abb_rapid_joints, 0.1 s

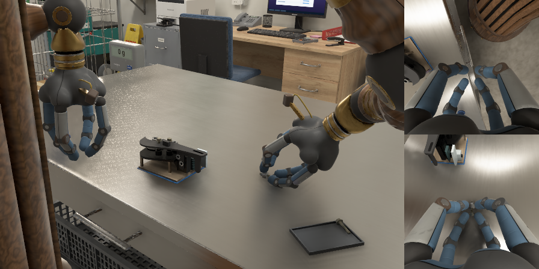R joints 99 42 -107 80 90 -63 46, 533 -407 27, 28 64 -72, 44 -75 -49, 26, tips 0 -23 179, 23 0 178, 0 23 178, -22 0 179. L joints 52 34 -114 117 31 -100 70, 404 15 108, 0 0 -100, -100 3 0, 29, tips 0 24 179, 24 0 179, 0 -24 179, -23 1 179. Torso joints 514. Base. Camera -404 -375 488, 92 14 -37, 15 -99 1
T_ROB_R: MoveAbsJ [99.2,42.0,-106.6,80.1,89.6,-62.8,46.0], vmax, fine, tool0;
T_ROB_R: g_MoveTo 25.7;
T_ROB_R: Set_thumb [0.0,-22.5,178.5];
T_ROB_R: Set_index [23.4,0.1,178.4];
T_ROB_R: Set_middle [0.1,22.7,178.4];
T_ROB_R: Set_ring [-22.3,-0.1,178.7];
T_ROB_L: MoveAbsJ [51.9,33.7,-113.7,117.3,31.0,-100.5,70.5], vmax, fine, tool0;
T_ROB_L: g_MoveTo 28.6;
T_ROB_L: Set_thumb [0.0,24.1,179.1];
T_ROB_L: Set_index [23.9,0.4,178.6];
T_ROB_L: Set_middle [0.0,-24.1,178.9];
T_ROB_L: Set_ring [-23.4,0.5,179.0];
Set_torso [514.4];
Set_base [0.0,0.0,0.0];

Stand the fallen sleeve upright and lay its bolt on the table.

T_ROB_R: MoveAbsJ [98.9,41.8,-106.4,79.5,89.7,-62.8,45.7], vmax, fine, tool0;
T_ROB_R: g_MoveTo 18.3;
T_ROB_R: Set_thumb [0.0,-19.0,178.5];
T_ROB_R: Set_index [19.6,0.1,178.4];
T_ROB_R: Set_middle [0.0,19.1,178.4];
T_ROB_R: Set_ring [-17.7,-0.1,178.7];
T_ROB_L: MoveAbsJ [51.9,33.7,-113.7,117.2,31.0,-100.5,70.5], vmax, fine, tool0;
T_ROB_L: g_MoveTo 28.3;
T_ROB_L: Set_thumb [0.0,24.0,179.2];
T_ROB_L: Set_index [24.3,0.3,178.8];
T_ROB_L: Set_middle [0.0,-23.9,179.2];
T_ROB_L: Set_ring [-23.8,0.4,179.2];
Set_base [-0.2,0.0,0.0];
